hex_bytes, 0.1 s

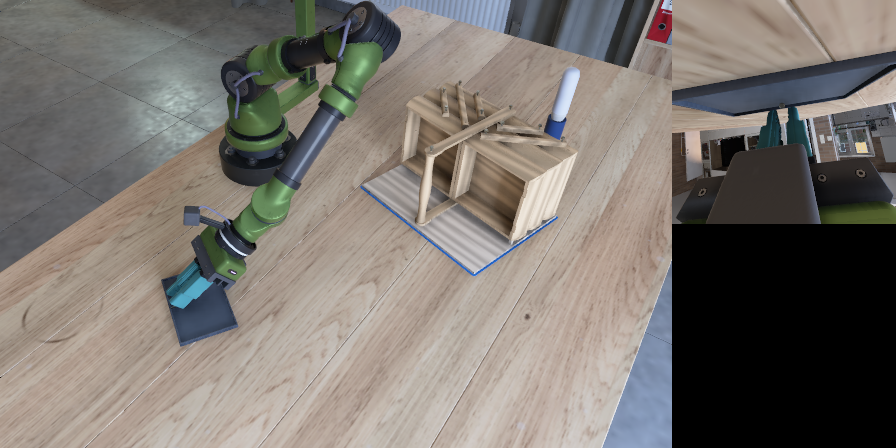R -257 745 604, -71 61 -35, 44 0 -90, 12. Camera 1533, 0 69 72, 100 -1 0

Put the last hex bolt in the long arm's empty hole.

80F8057FF800800800E08
